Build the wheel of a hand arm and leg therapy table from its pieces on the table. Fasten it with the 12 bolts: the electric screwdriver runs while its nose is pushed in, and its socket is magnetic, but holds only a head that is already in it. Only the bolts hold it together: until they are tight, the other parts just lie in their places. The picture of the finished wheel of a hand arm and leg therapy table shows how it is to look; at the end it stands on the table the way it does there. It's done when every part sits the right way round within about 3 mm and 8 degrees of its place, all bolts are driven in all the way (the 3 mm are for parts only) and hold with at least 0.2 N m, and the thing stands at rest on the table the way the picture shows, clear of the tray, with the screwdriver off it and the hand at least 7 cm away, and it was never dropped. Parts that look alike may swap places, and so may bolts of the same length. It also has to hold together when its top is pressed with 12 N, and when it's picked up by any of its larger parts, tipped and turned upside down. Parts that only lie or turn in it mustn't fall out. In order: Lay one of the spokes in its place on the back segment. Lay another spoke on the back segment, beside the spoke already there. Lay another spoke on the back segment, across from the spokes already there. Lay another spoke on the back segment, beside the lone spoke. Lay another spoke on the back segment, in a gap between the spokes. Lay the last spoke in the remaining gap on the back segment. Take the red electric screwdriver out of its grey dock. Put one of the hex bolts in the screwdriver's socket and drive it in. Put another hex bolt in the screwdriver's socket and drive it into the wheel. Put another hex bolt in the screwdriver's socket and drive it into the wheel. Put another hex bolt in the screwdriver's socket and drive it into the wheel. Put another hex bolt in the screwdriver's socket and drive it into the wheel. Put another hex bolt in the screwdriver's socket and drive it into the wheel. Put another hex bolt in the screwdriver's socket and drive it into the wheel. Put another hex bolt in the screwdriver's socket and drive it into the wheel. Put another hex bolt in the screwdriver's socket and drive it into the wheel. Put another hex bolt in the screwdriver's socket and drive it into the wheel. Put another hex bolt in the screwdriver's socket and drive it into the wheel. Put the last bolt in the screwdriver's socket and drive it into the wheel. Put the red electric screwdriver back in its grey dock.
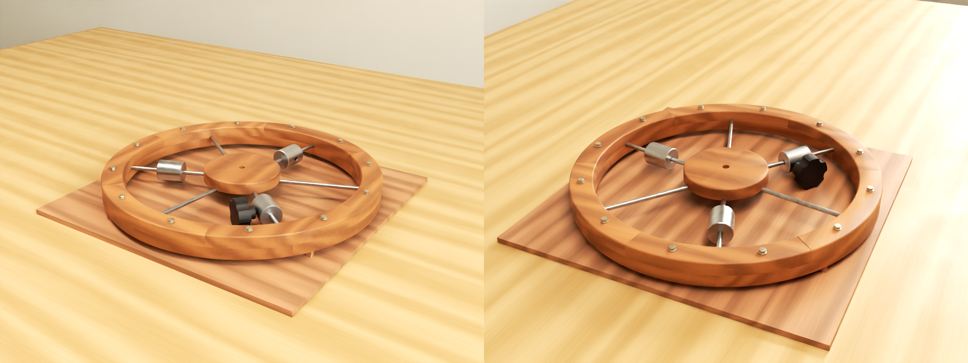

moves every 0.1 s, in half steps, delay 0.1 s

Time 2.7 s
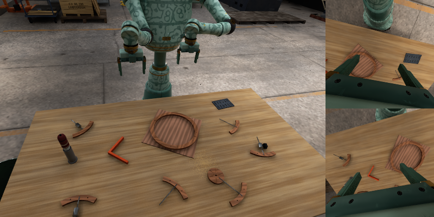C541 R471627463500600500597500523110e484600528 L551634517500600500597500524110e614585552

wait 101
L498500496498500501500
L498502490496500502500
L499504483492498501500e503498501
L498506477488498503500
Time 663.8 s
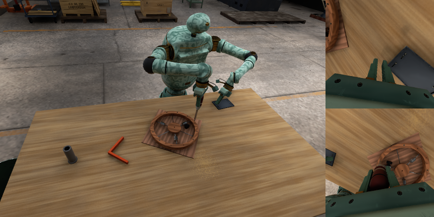C541 R569669457509599495449501414035e495621480 L619706505469594484572534560013e680639568

L527516521509540467500
L518524516507528477500
L509528511504518485500
L504524505
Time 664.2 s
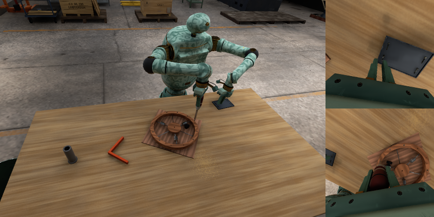C541 R569669457509599495449501414035e495621480 L624710509487599495590514541013e677635563

L501518502
hold
hold
hold
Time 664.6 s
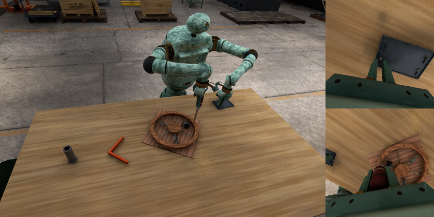C541 R569669457510599495449501414035e495621480 L625714509489599495591512539013e676636563

hold
hold
hold
L501500502
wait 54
R500498500 L498500501500498500500
R502500499 L499506503500492500500
R504502498 L501512502500488500500
R504504498 L501514502500488500500
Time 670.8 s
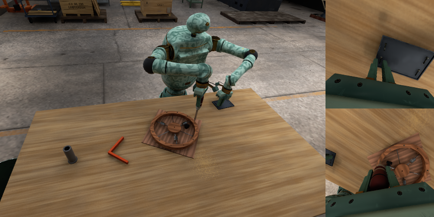C541 R570670457510599495449501414035e495621480 L625715509489599495590512542013e676637563

R502506499 L501514502500490500500
R501506502 L499510503500494500500
R501502502 L501506502500498500494
R498498501
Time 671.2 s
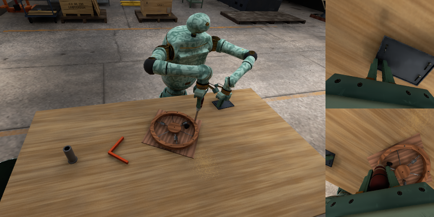C541 R570672456509599495449501414035e496622480 L625718509489599495587512548013e676638563

R498498501
hold
R501498502
R499500503 L502500504
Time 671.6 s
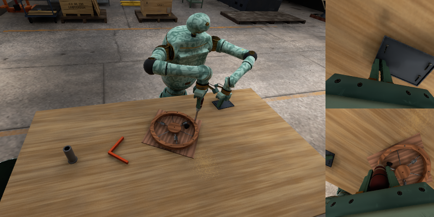C541 R570672456510599495449501414035e496622480 L625718509489599495587512548006e676639563

R499500503 L504500505
L508498507
L509498509
L506498508
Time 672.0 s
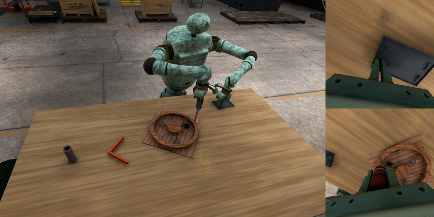C541 R570673456510599495449501414035e495623480 L626718510489599495587512548006e677638564

L502498505499500498504
hold
hold
hold
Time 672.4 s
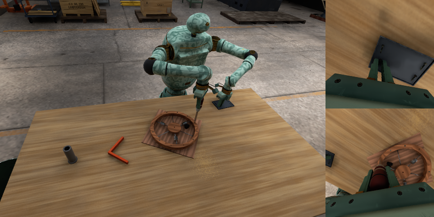C541 R570673456510599495449501414035e495623480 L627718511490599494587512548010e678638565

L501496502
L501494502
L498492501
L501490502
L501490502
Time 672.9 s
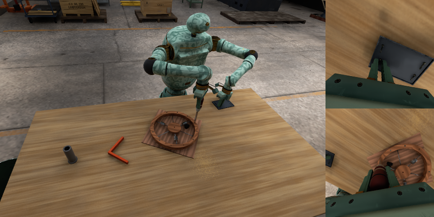C541 R570673456509599495449501414035e495623480 L627716511490599494587512548010e678637565

L501492502
hold
hold
hold
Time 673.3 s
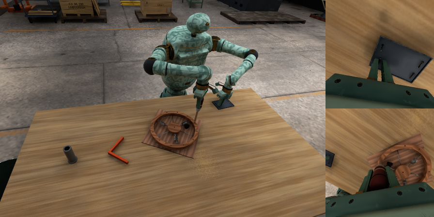C541 R570673456510599495449501414035e495623480 L627715511490599494587512548010e678637565

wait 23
R500502500 L502502499501502497500
R500508500 L503504497505504491500
R500512500 L501504493507506486500
R498512501 L500506491507506486500
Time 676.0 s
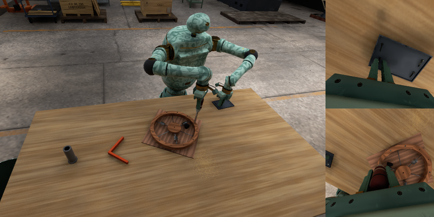C541 R570674456509599495449501414035e495623480 L627716511494600497588507546010e677636563

R498510501 L500506496504504489500
R499510503 L502506499
R501510502501500502500 L500506500
R503508501502500504500 L500506500500500500489
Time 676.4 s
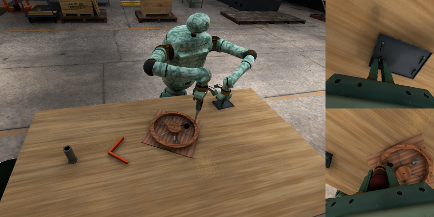C541 R570676456509599495449500414035e496624479 L628718510500600500590500544010e673635559

R503508501500500504500
R500508504496500502500
L498500501
R494506501498500496500
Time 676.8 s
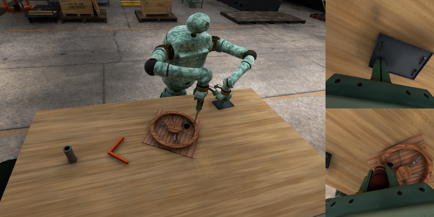C541 R571676457508599494449499414035e496624479 L628718510500600500590500544001e672636559

R493506499
R492508497500500496500
R496508495503500497500
R498506495504500500500
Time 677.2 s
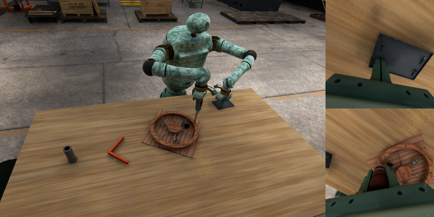C541 R569676456511599495449501414035e494625480 L627718510500600500590500544002e672636559

R503506497503500503500
R504506498502500504500
R504506500500500504500
R505508502
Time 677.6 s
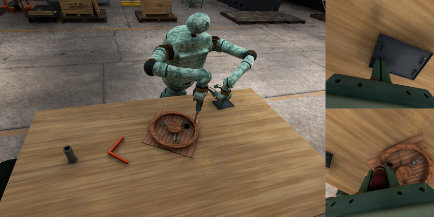C541 R570676456509600497449502414035e496625479 L627718510500600500590500544002e672636559

R502508504498500501500
R495506504497500497500
hold
hold
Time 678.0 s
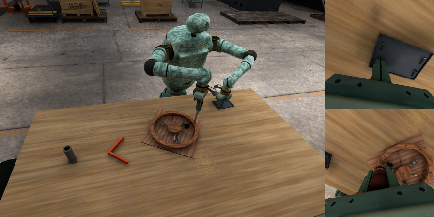C541 R570676456509599495449500414035e496624479 L627718510500600500590500544002e672636559

hold
hold
hold
hold
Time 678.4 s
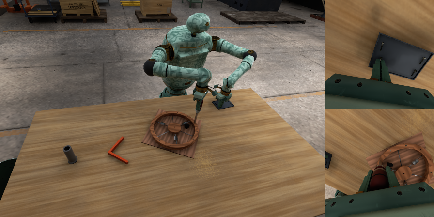C541 R570676456509599495449500414035e496625479 L628718510500600500590500544002e672636559

hold
hold
L500496500
L500490500
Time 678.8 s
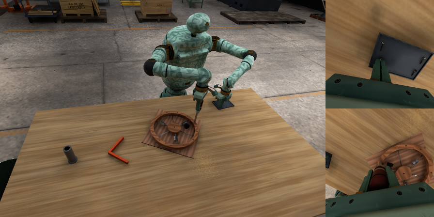C541 R570676456509599495449500414035e496625479 L628718510500600500590500544002e673635559

L495482498499496503500
L489476494498488510500
R498506501 L481476487493478519500
R498506501500500500500 L470480483490468526500
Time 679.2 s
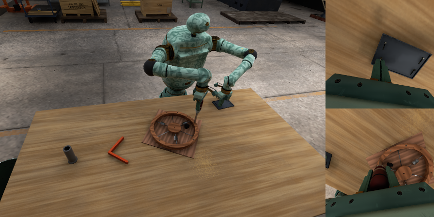C541 R570676456509599495449500414035e495625479 L625713508493600497585508552002e674635561

L462484480489462534500
L459486477487456539500
R500508500 L455488474489454543500
L457488473491456544500
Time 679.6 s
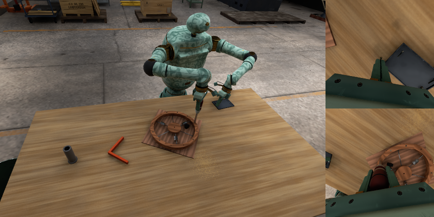C541 R570676456509599495449500414035e495625479 L618711504472595484563530571002e678641565

L459488473495456546500
L462486474496458550500
L462486474499462551500
R498506501 L460486474502462552500
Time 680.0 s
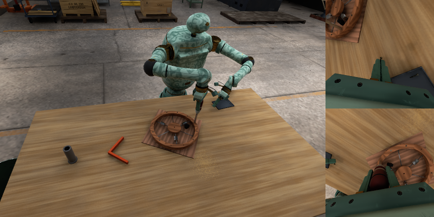C541 R570677456509599495449500414035e496625479 L608707497446578467519549585002e680657572

L459484473504464553500
L459482473507468554500
L458482475509472558500
R497506499 L459484477511474559500
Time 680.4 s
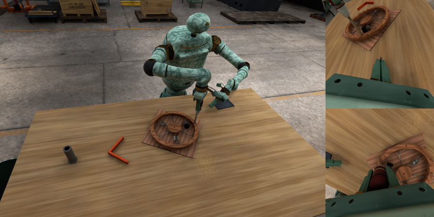C541 R570677456509599495449500414035e495625479 L600704492431558457483545588002e678666575

L463484477511476559500
L465484476514480560500
L468484477515484557500
R500508500 L469484481513486553500
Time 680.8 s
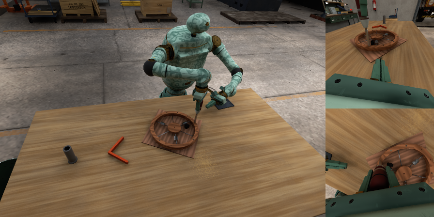C541 R570677456510599495449501414035e495625479 L592701487419529449454521586002e671681579

L476486487509490544500
L482490490507494530500
L488494492503496516500
L494498496501498506500
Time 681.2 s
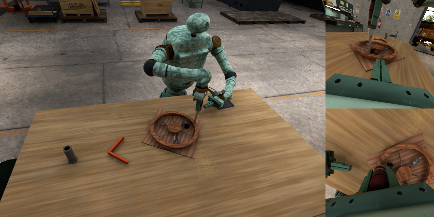C541 R570677456509599495449500414035e495625479 L588698484417510445445501584002e662692581

hold
hold
hold
hold
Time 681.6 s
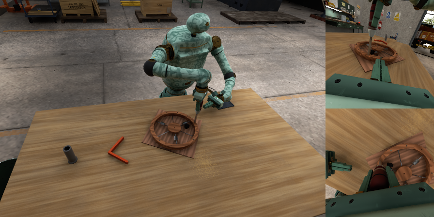C541 R570677456509599495449501414035e495625479 L587698484417508445445500583002e660693581

R500506500
hold
R500508500
hold
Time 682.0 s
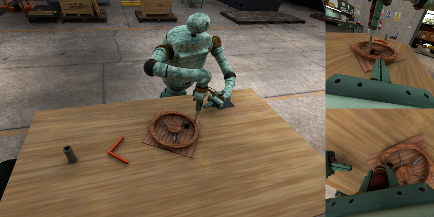C541 R570677456509599495449500414035e496625479 L587698484417508445445500583002e660693581

hold
hold
hold
hold
